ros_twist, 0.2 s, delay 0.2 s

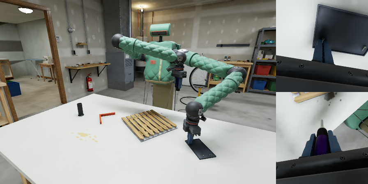R 536 331 269, -1 1 -100, -56 -83 0, 30. L 803 485 16, -1 0 -100, 79 61 0, 2. Base. Camera 1536 539 539, -83 -46 -31, -48 88 0

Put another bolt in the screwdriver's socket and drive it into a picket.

right_twist: {linear: {x: 0.000, y: 0.000, z: 0.000}, angular: {x: 0.00, y: 0.00, z: 0.00}}
right_gripper: {position: 0.019}
left_twist: {linear: {x: -0.016, y: 0.003, z: 0.076}, angular: {x: -0.07, y: -0.02, z: -0.20}}
left_gripper: {position: 0.004}
cmd_vel: {linear: {x: 0.000, y: 0.000}, angular: {z: 0.00}}
